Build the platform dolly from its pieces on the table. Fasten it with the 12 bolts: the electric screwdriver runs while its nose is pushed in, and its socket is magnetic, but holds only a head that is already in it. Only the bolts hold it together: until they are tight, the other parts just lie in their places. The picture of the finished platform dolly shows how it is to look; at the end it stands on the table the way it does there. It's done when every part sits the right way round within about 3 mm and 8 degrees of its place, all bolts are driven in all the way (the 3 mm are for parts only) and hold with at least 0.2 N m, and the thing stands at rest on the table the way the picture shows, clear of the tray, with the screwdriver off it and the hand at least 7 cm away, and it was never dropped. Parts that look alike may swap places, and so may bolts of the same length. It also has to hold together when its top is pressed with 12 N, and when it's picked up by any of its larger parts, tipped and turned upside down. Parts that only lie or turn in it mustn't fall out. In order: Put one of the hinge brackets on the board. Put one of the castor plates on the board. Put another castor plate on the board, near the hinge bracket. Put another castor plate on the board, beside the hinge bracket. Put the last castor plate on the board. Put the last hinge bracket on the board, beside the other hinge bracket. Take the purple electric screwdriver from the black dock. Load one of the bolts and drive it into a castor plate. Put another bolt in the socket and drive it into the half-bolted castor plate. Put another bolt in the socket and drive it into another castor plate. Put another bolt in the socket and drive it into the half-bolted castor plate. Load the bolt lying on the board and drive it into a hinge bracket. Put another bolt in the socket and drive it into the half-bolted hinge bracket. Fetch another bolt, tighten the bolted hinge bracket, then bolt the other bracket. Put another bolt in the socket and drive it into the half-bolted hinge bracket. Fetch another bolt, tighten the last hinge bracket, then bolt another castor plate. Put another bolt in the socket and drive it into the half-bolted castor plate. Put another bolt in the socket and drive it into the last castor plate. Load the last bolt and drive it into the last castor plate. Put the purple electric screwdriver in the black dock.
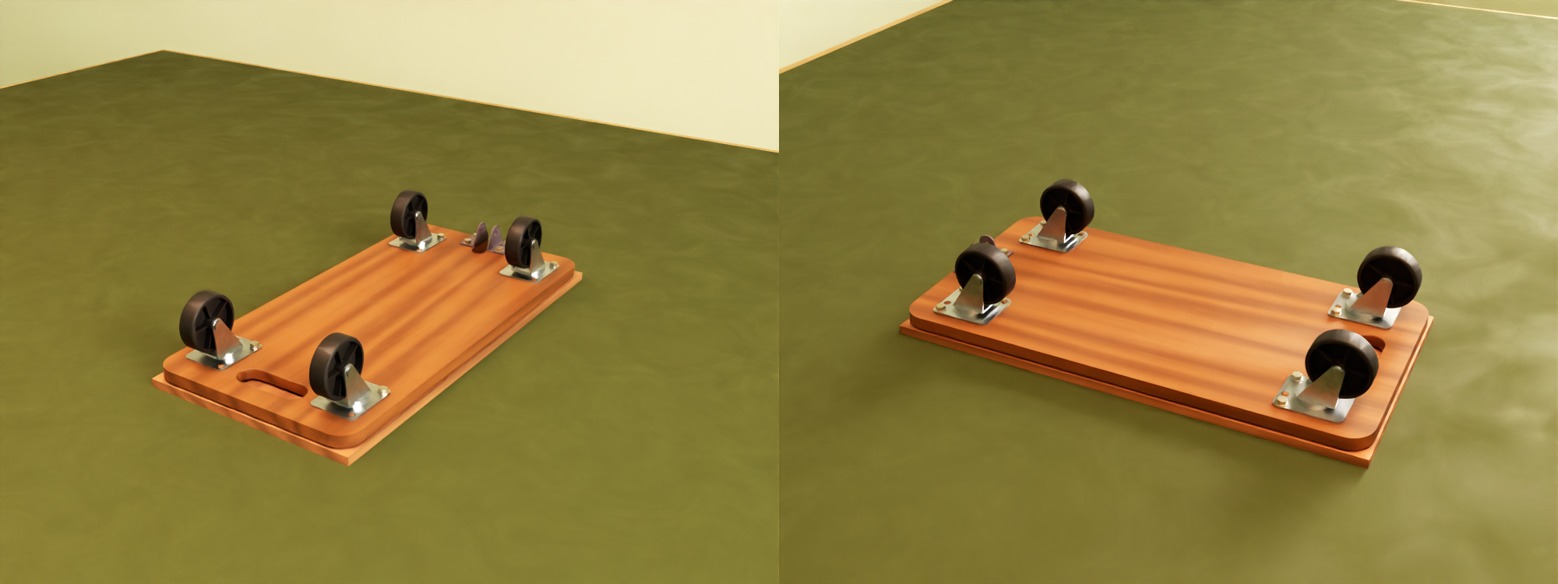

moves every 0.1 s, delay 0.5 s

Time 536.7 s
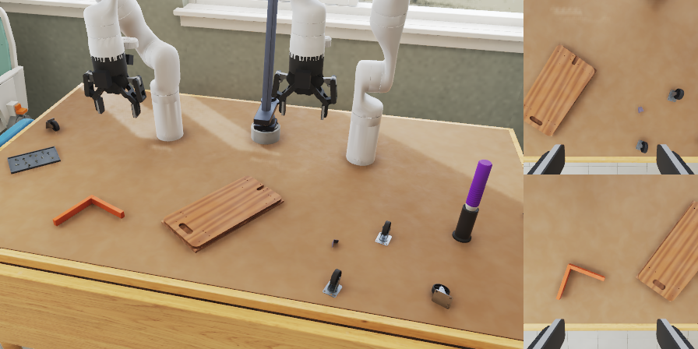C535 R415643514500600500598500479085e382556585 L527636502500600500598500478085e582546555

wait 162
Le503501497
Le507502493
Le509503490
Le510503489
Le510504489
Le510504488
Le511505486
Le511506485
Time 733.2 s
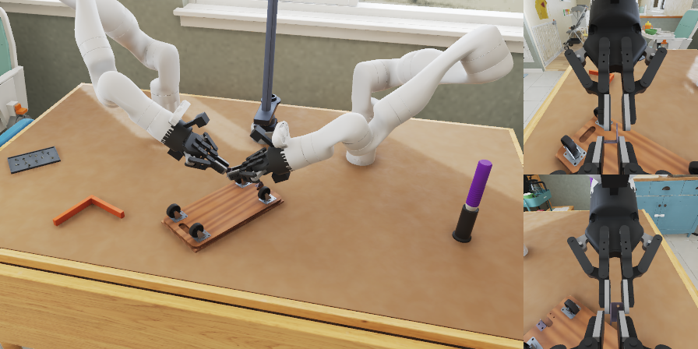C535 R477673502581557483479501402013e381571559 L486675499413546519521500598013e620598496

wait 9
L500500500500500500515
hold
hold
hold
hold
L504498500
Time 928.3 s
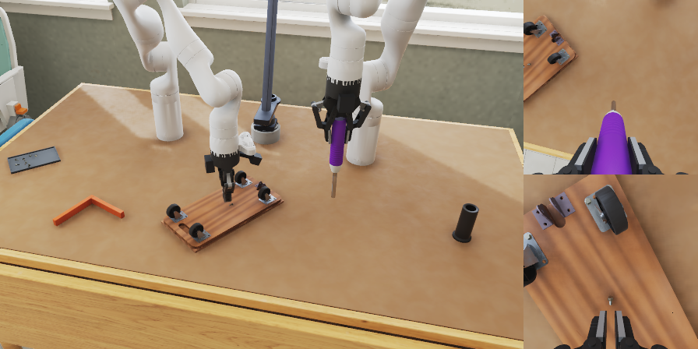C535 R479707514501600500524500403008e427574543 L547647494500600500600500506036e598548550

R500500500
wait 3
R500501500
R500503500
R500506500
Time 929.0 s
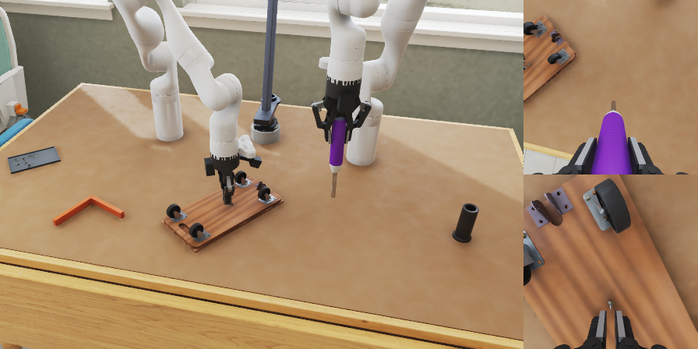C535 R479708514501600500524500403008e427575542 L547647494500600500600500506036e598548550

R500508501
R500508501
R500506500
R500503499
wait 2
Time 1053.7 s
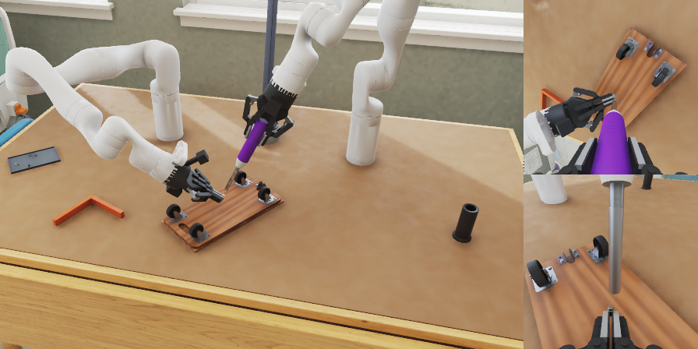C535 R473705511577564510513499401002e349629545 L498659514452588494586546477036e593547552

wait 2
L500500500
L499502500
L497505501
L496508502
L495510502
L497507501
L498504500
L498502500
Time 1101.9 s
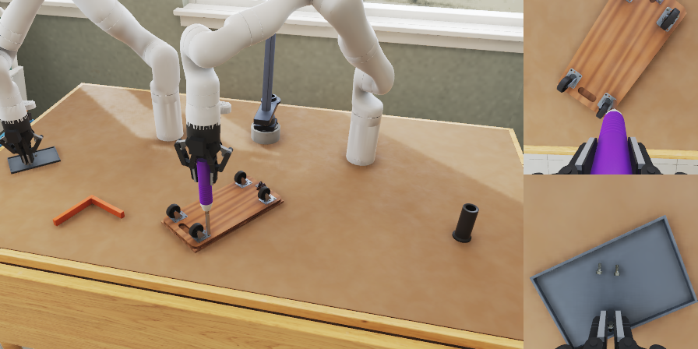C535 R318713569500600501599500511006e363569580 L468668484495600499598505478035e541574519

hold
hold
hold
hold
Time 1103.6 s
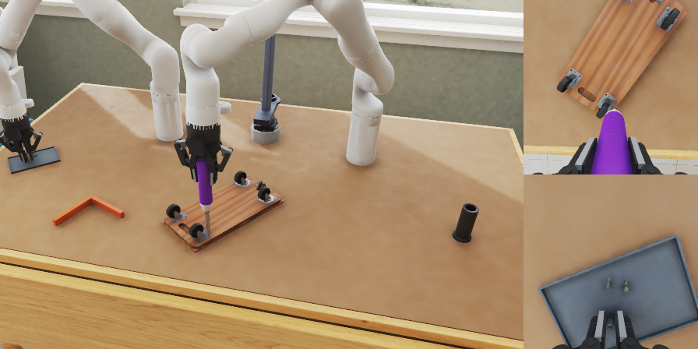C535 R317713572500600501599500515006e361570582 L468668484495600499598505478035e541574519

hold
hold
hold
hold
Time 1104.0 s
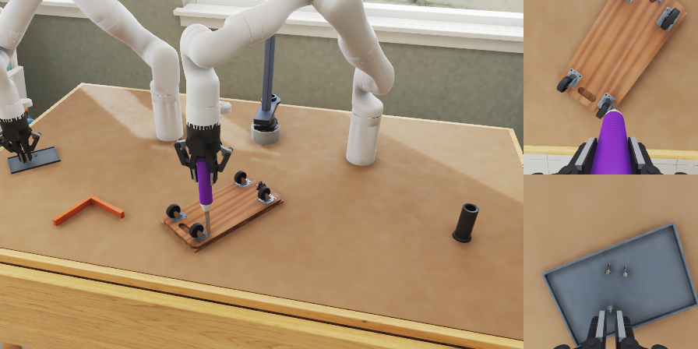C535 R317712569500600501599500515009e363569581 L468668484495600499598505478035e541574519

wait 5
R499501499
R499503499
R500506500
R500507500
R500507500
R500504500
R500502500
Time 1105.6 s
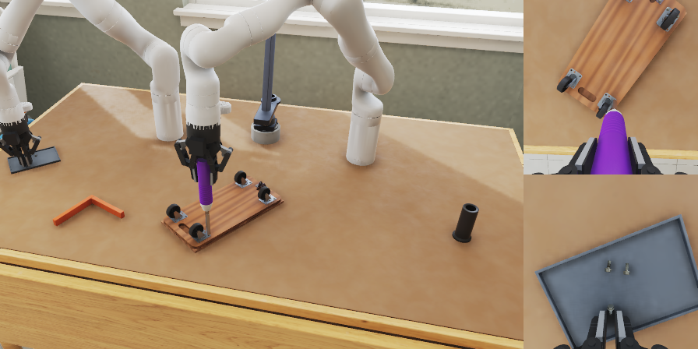C535 R317715568500600501599500516009e361571579 L468668484495600499598505478035e541574519

hold
hold
R500502500500500500495
hold
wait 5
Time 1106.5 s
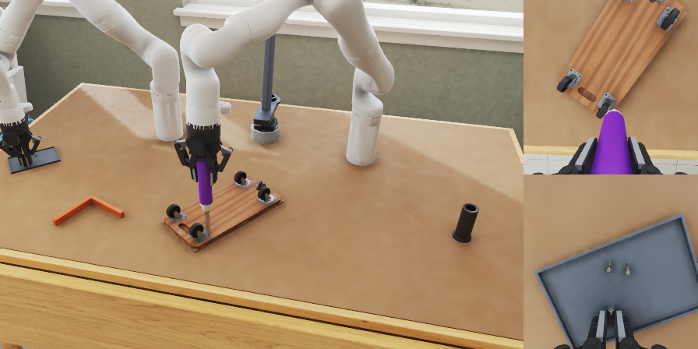C535 R317715568500600501599500516002e361571579 L468668484495600499598505478035e541574519

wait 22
R501499500
R501495500
R502486500500499500500
R502477499500497500500
R508474497500493499500
R514475495500488498500
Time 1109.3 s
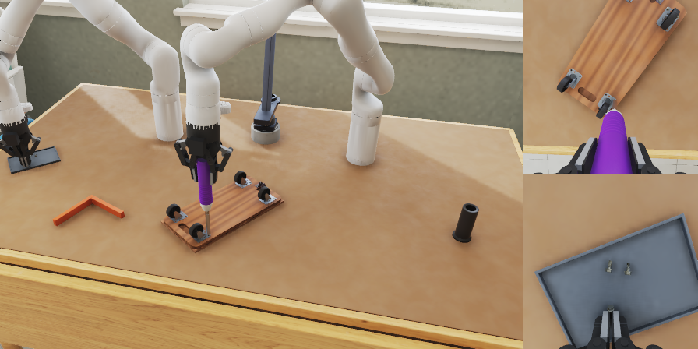C535 R317715568500600501599500515002e361571579 L468668484495600499598505478035e541574519

R521480492500482496500e513487511
R525485491500478495500
R528489490500476495500
R528490490499475495500
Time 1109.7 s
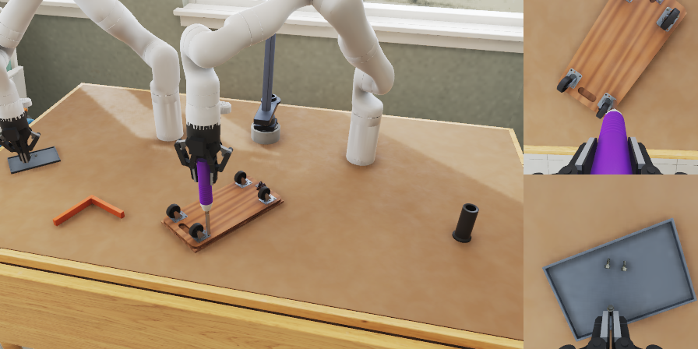C535 R318710568500600501598500517002e365568581 L468668484495600499598505478035e541574519

R529491489499475495500
R528490490498475495500
R528491489497475495500
R528493491497476494500
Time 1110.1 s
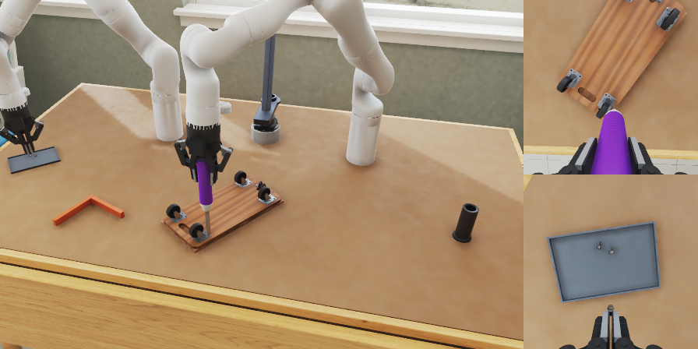C535 R326701565504600501591496541002e370562585 L468668484495600499598505478035e541574519

R528494490497476494500
R528493490497476495500
R528494490496476495500e500498507
R528494490495476494500
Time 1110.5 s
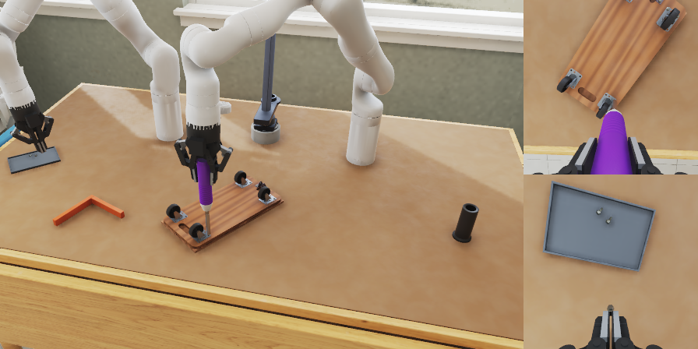C535 R338696560511599502569491571002e374559587 L468668484495600499598505478035e541574519

R528495491495476494500
R529494491495476494500
R529495490494476494500
R528495490494476494500
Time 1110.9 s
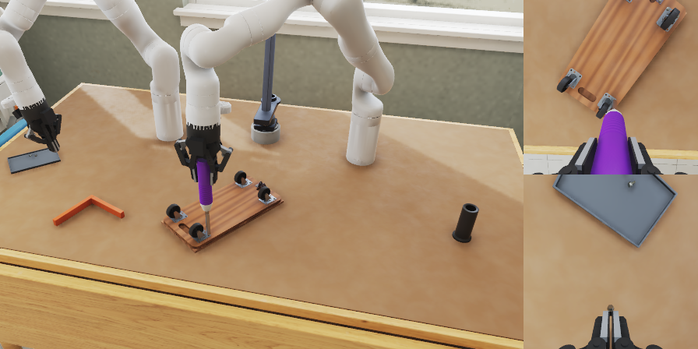C535 R350694556517598503539491592002e376558589 L468668484495600499598505478035e541574519

R528496490493476494500
R528497490493477494500
R529498490493477494500
R529498490492477494500
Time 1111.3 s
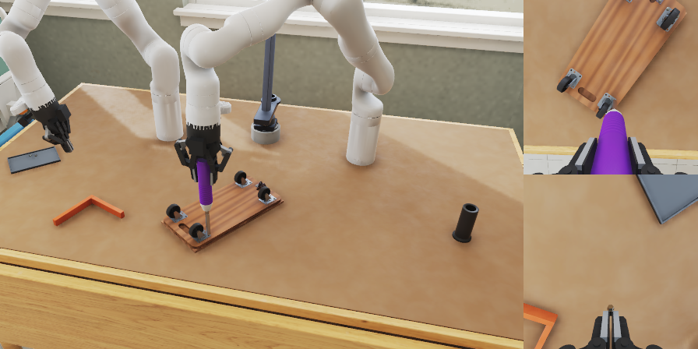C535 R362691552524597503503496600002e376557591 L468668484495600499598505478035e541574519

R528498491491477494500
R527497491491477494500
R528497490491478494500e489506500
R528497490491478493500
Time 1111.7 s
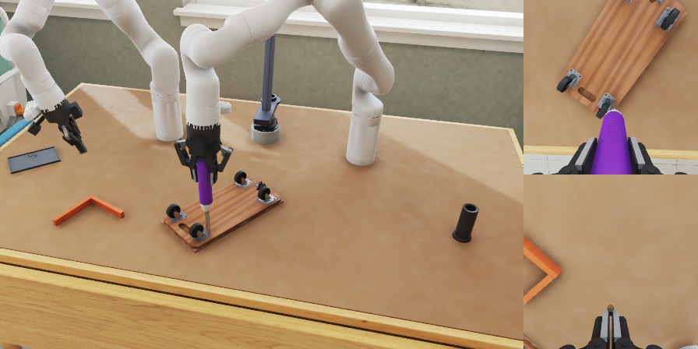C535 R374689548531595504468506595002e376557592 L468668484495600499598505478035e541574519

R528498491491478493500 L500500500
R528499490490478494500 L500501500
R528499490489478494500 L500502500
R529499490489478493500 L500503500
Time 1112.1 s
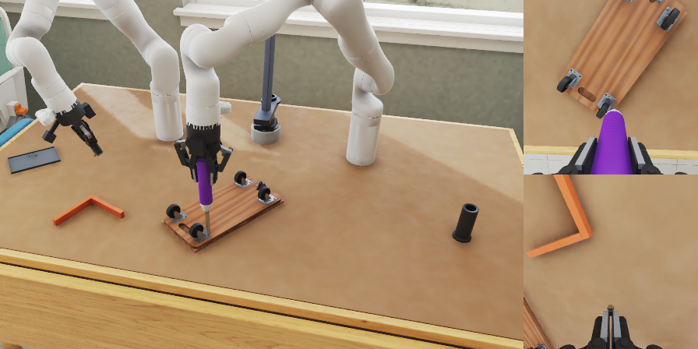C535 R386688544537593504439521577002e374558592 L468668484495600499598505478035e541574519

R528499490488478493500 L499504500
R528500489488479493500 L500505500
R528500490488479493500 L500506500
R529500490488479493500 L500505500500500501500
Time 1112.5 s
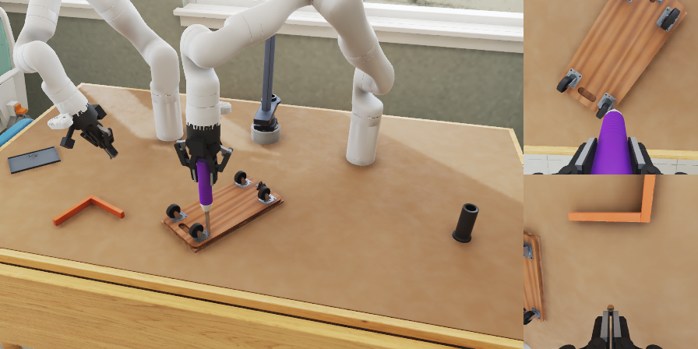C535 R398687539544590505420536549002e369561590 L468669484495600499598505478035e541574519

R528500489487479494500 L500505500
R528501489486480494500 L500506500
R528502490486480493500e483520488
R528503490487480493500
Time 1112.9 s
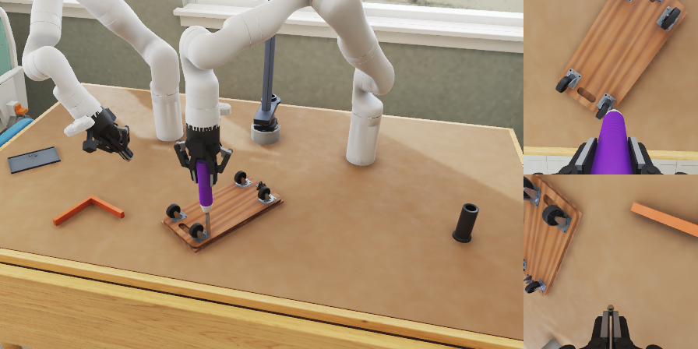C535 R410687535550586506414549514002e364565588 L468669484495600499598504478035e540574519

R528502490486481493500
R528502490485481493500
R528503491485481493500
R528503491485481493500
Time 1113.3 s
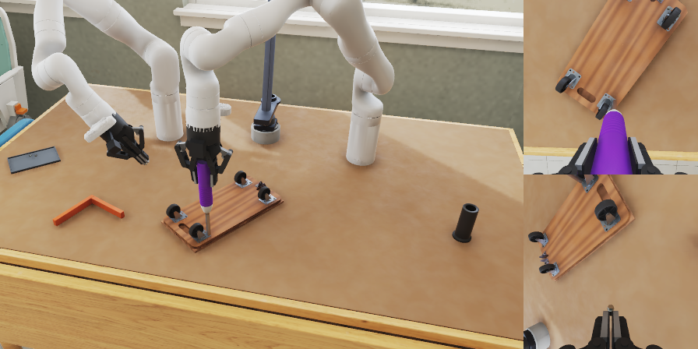C535 R422687530556583506420556478002e359571583 L469670484495600499598504478035e541574519

R528503490485481493500 L500505500
R528504490484482493500
R528505490484482493500 L500506500
R528505490483483493500
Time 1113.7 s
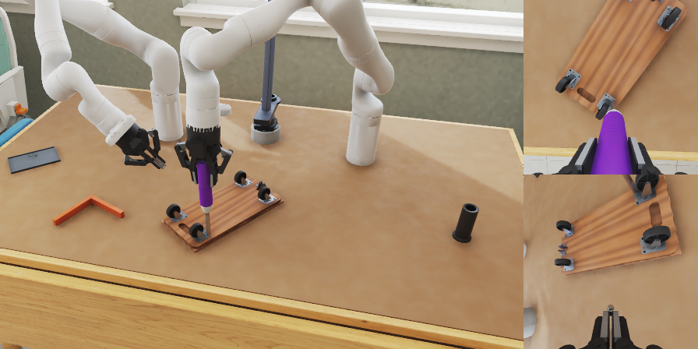C535 R434688526562578507437555445002e353581576 L468670484495600499598504478035e541574519

R528506490483483493500
R528507490483483493500
R527507490483483493500
R527507490483484494500
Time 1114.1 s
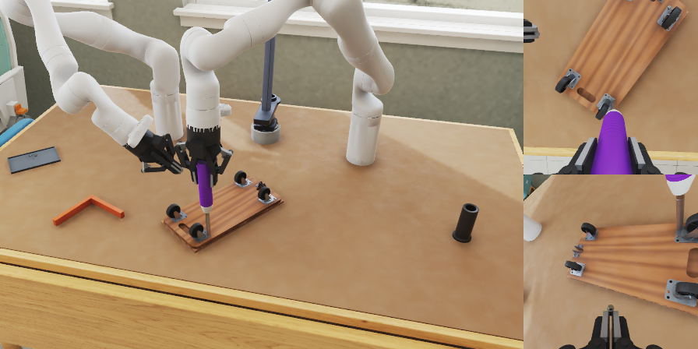C535 R448690521568573508465542416002e349595565 L469670484495600499598504478035e541574519

R526510491485487494500e503531480 L500506500
R523514493488490495500
R519519494492494497500
R516522495496497499500
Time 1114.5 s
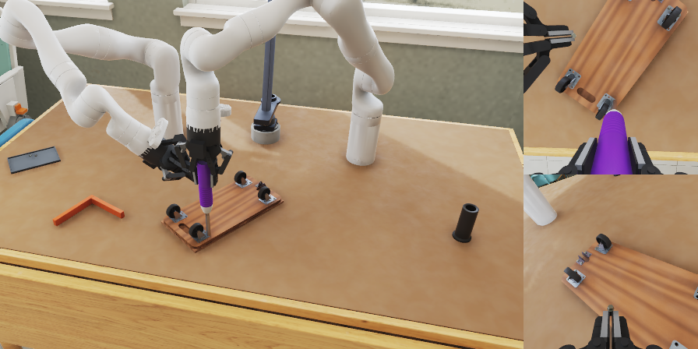C535 R458692517572569509489524404002e348604558 L469670484495600499598504478035e541574519

R512524496 L500506500
R509522497
R506517498
R503512499
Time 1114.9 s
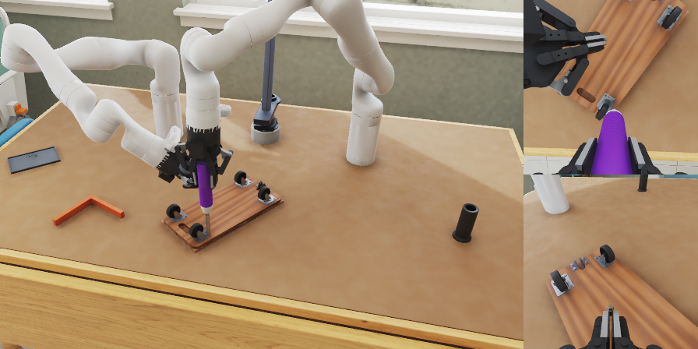C535 R469697514576564510510503401002e349617549 L469670484495600499598504478035e541575519

R501509500
R500508500
R500506501
R500504500
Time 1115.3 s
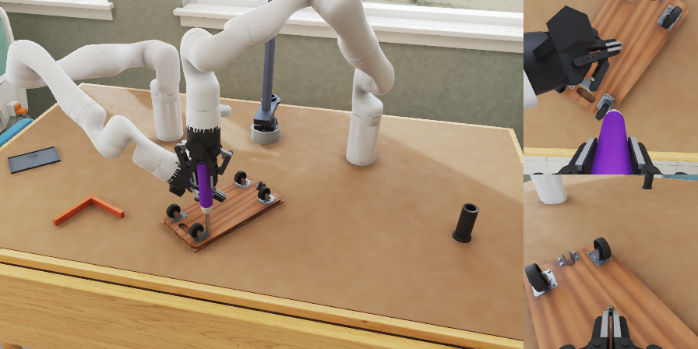C535 R475707512576564510513499401002e353626542 L469670484495600499598504478035e541575519

hold
hold
hold
hold
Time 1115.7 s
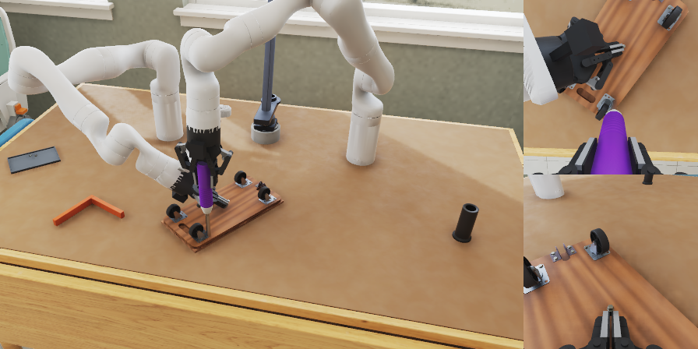C535 R476711512576564510513499401002e353628541 L469670484495600499598504478035e541575519

hold
hold
hold
hold
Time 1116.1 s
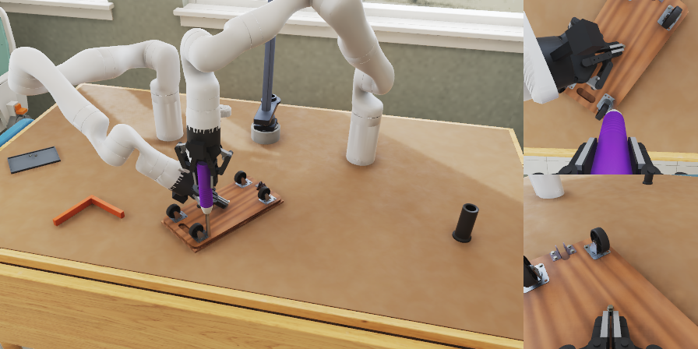C535 R476711512577564509513499401002e353628541 L469670484495600499598504478035e541575519

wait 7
L500504500
L500503500
L500500500
L500497500
L500492500
L500485500
R500502500 L501473500
R500500500 L503469501500500501500
R497494500 L511472503500500503500
R494487499 L520475505499500506500
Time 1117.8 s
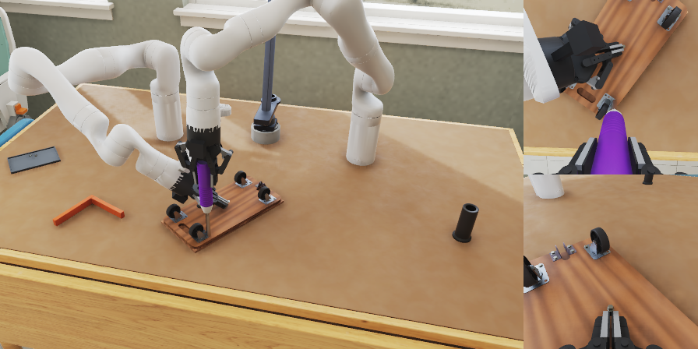C535 R476711512577564509513499401002e353628541 L469670484495600499598505478035e541574519

R492484498 L529485509499500508500
R492487499 L532493515499500510500
R493490499500499500500 L533499519499500510500
R495494499 L532499523499500511490
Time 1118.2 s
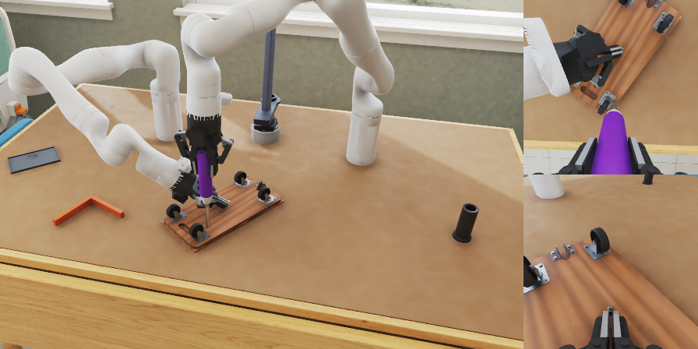C535 R476711512576564509513499401002e353628541 L469661484494600499597506478035e543572521

R498498499 L530500528499500512500
R501502500 L528501533499500512500
R503503501 L524501538499500512500
R503504501 L519502538499500512500e527485544
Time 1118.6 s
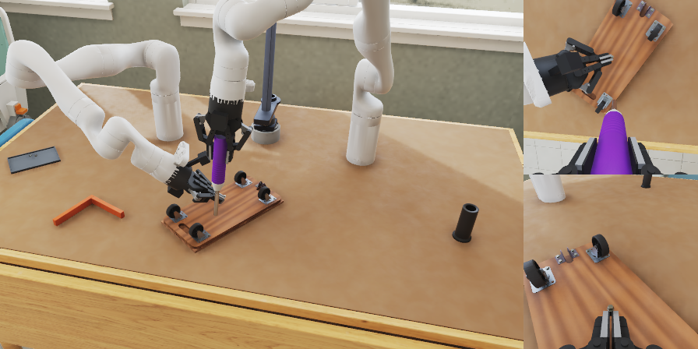C535 R473706511576564509513499401002e351624544 L480655488483598497596516478035e560560528

L512504533499500510500
L506506523500500507500
L502506513
L500504505
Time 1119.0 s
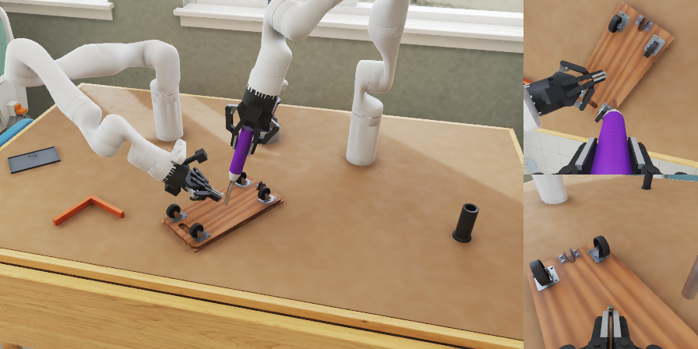C535 R472704511576564510513499401002e351624545 L493655499466594494592532478035e580550542

L499502502
L499500500500500501500
hold
L500499500
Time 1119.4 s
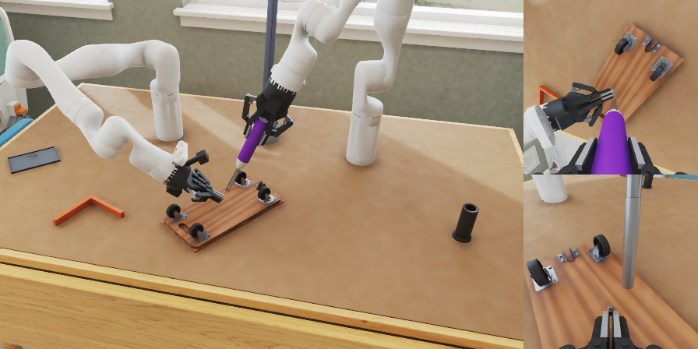C535 R472705511576564510514499401002e351624544 L498657513453588492587544477035e589545558

hold
hold
hold
hold
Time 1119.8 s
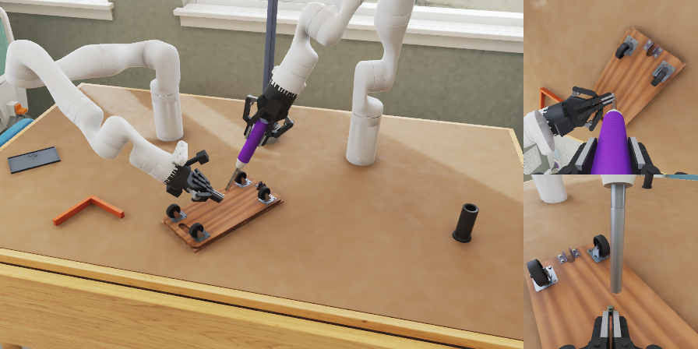C535 R472705511576564510514499401002e351624544 L498659514452588493586545477035e589545557

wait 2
L498502501
L497505502
L496509503
L495509503
R500499500 L497507502
L498503500
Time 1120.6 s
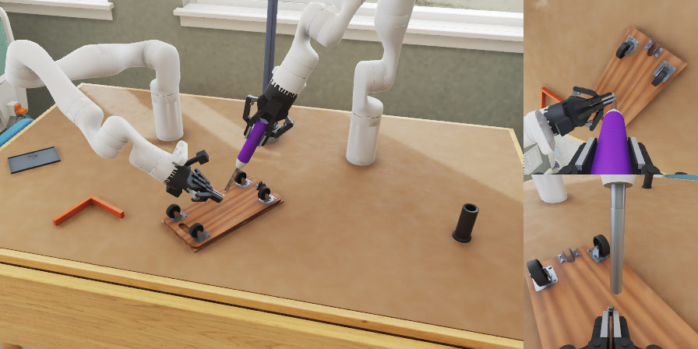C535 R472705511576564510514499401002e351624544 L498659514452587493586545477035e589545557

L498502499
L498504500
L497505500
R502498500 L497507500
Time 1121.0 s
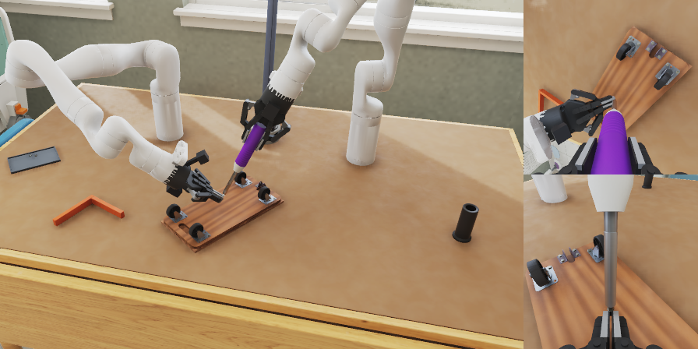C535 R472705511576564510514499401002e351624544 L496663515452587493586546477035e588546554

L496505500
L497503500
L499499500
L501496501
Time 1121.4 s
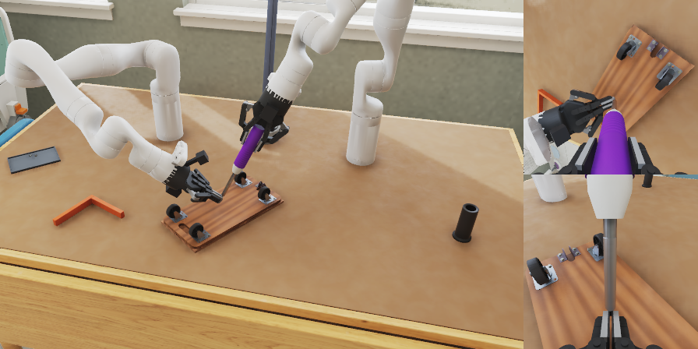C535 R472706511576564510513499401002e351624544 L496664515452587493586545477035e587546553

L501496501
hold
hold
hold
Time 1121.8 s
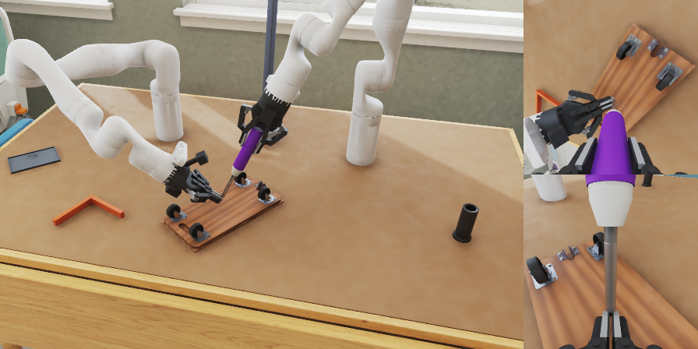C535 R472706511576565510513499401002e351624544 L495665515453588493586545477035e586547551

hold
hold
hold
hold
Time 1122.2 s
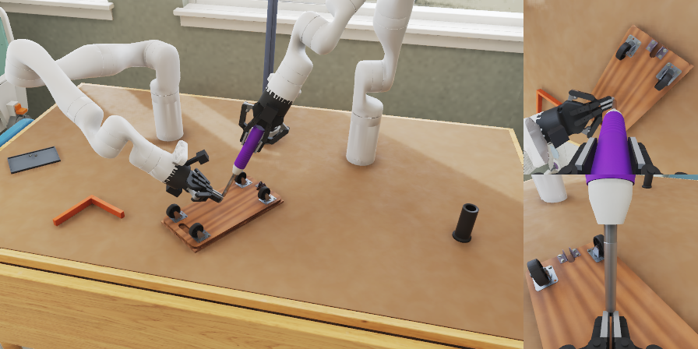C535 R472705511576564510513499401002e351624544 L496664515453588493586545477035e586546552

hold
hold
hold
R501500500500500500506 L499499500
hold
L499498500
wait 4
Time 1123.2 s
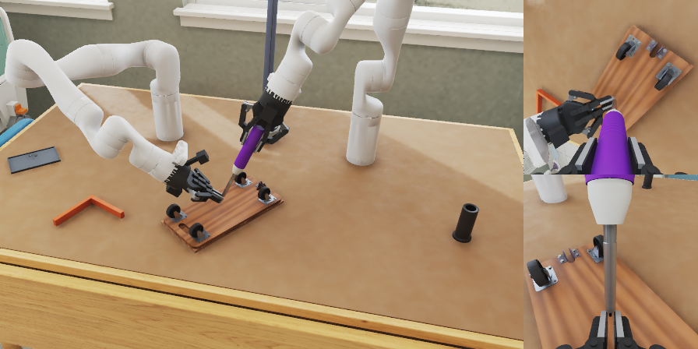C535 R473705511576564510514499401013e351624544 L495664515452588493586545477035e586546553

R498499500 L501498500
R495496499 L502496500
R488493500501501500500 L500493498500500499500
R481491501502502501503 L497491495500500498500
R471492505504504503500 L489489489501500495500
R465493510507507505500e485480525 L481489482501500491500
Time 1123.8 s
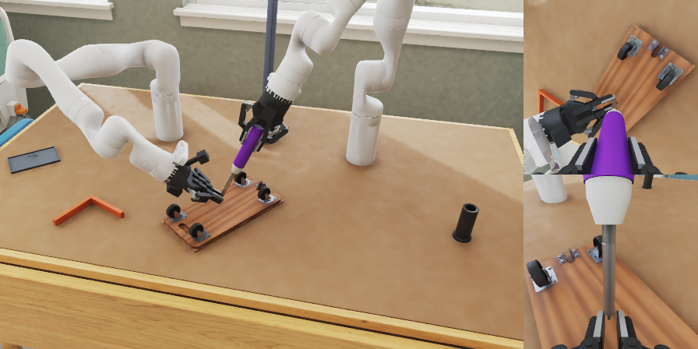C535 R473705511576564510514499401012e351624544 L495664515452587493586545477035e587546552

R461497515509509507494 L473490477501500489500
R461499517510509508500 L470492476501500488500
R462501517510510508500 L468492475501500488500
R465501516509510507500 L470493476501500489500
